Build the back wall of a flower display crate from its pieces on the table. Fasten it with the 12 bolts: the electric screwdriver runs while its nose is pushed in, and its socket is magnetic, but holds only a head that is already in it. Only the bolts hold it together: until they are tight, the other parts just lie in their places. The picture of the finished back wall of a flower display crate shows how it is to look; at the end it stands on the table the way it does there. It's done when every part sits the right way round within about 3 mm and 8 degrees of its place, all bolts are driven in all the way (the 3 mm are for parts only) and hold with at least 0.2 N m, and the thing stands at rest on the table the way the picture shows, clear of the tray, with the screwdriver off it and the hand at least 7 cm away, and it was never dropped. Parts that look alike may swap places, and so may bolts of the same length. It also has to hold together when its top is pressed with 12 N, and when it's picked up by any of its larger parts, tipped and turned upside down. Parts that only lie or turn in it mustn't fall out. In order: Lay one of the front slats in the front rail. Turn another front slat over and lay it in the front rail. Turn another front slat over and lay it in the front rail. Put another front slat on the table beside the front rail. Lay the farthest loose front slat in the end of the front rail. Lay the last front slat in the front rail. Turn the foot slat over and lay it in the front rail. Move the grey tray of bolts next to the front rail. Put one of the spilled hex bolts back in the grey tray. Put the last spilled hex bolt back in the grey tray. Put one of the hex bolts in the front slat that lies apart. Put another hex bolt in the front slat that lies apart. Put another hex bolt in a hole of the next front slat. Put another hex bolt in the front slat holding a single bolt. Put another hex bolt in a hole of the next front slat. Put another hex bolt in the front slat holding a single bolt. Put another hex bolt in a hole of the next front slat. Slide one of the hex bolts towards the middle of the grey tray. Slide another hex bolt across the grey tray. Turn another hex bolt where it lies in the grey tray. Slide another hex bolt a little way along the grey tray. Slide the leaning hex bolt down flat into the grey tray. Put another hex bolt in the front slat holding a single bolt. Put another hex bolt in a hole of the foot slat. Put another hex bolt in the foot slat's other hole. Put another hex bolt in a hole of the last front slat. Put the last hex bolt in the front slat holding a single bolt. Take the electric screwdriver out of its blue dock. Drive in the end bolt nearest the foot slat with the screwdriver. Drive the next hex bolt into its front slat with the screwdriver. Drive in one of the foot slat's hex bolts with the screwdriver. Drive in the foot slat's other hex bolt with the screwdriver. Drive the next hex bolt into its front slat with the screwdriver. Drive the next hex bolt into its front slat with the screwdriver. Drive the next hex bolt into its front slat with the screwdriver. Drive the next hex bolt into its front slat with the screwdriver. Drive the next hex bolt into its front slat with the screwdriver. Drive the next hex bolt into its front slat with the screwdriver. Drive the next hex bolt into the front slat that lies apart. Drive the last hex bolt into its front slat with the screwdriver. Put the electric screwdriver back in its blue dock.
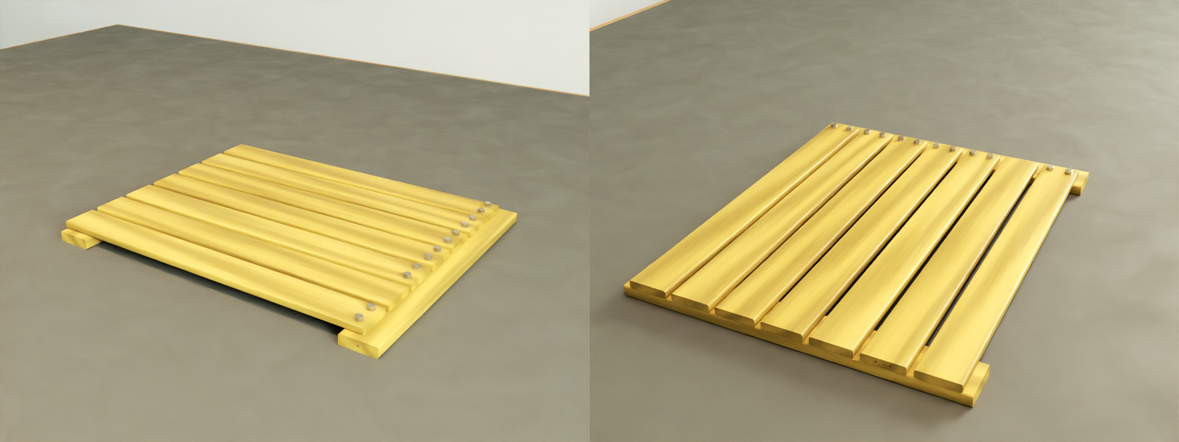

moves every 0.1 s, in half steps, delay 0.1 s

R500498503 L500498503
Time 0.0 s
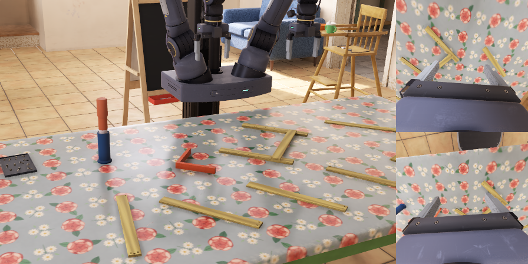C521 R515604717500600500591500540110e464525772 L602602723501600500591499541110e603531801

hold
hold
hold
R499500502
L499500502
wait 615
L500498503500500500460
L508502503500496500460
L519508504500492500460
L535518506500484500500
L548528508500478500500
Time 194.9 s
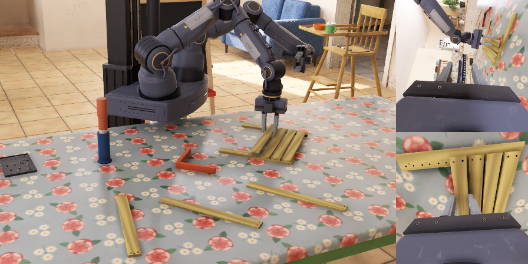C521 R570666688501600500593499464030e527555729 L604616757467501406499600501046e562576840

R497504500500500503500
R497506500
R498506499
R498506499
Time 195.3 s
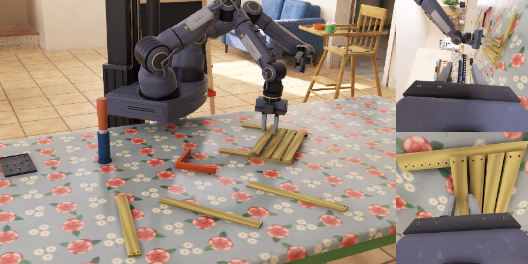C521 R570667688500600500593500464030e528556729 L604616757467501406499600501046e562576840

hold
R498500499
hold
R498500499
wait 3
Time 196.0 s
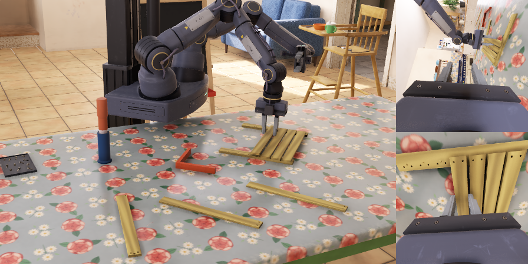C521 R571668688500600500593500464030e529557729 L604616757467501406499600501046e562576840

hold
R498498499500500500514
R498498499500500500507
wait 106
R497496500
R496488499
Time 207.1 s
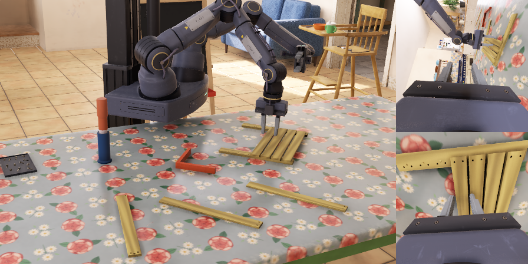C521 R571668688500600500593500464037e529557729 L604616757467501406499600501046e562576840

R494478491500496500500
R492470477500492500515
R491464458500486500500e498480476
R487464443500478500500
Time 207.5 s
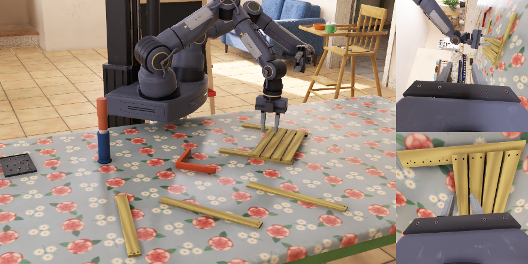C521 R570664686500600500594500466037e528554728 L604616757467501406499600501046e562576840

R486462425500470500500
R484460414500466500500
R483460401500462500500e503476428
R480466399500460500500
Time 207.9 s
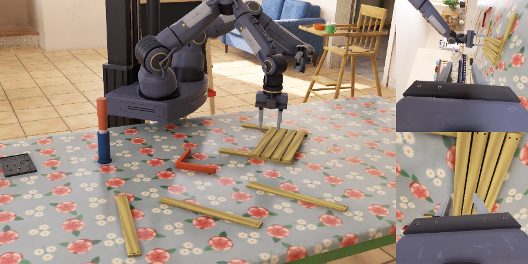C521 R567656672500600500599500486052e527548717 L604616757467501406499600501046e562576840

R479474400500460500500
R480480399500460500500
R481486397500458500500e502500420
R481494394500458500500
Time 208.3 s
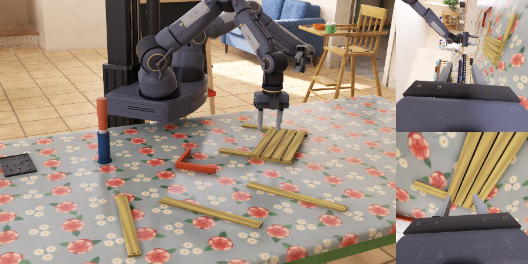C521 R564650651500600500599500515052e527544701 L604616757467501406499600501046e562576840

R479498393500458500500
R478498392501458498500
R479502393501460498500e497522416
R478508395500460500500
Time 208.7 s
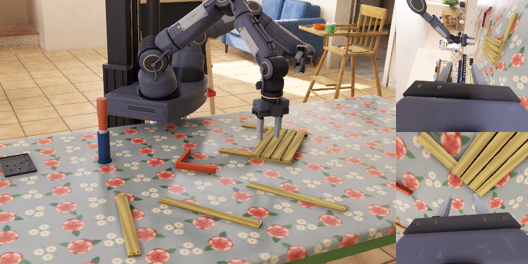C521 R560650628500600500590500544052e526545682 L604616757467501406499600501046e562576840

R480518399498458499500
R479524400498458499500
R480526406500460500500
R480528409500462500500
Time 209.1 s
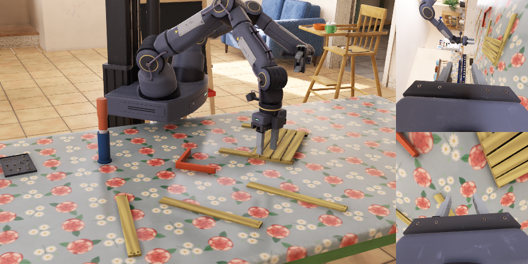C521 R556653607500600500573500569052e525552665 L604616757467501406499600501046e562576840

R481532417498468499500e493558435
R482534427498472499500
R488534449500480500500
R495530469500488500500
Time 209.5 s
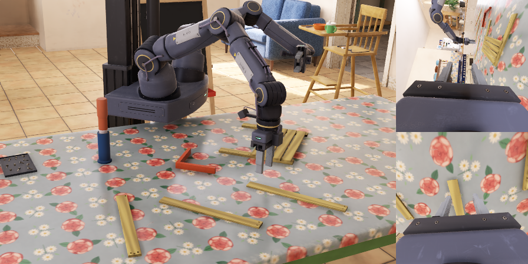C521 R552660589499600500554500584052e523563651 L604616757467501406499600501046e562577840

R498526486498494499500
R498518496
R496508499
R497502500
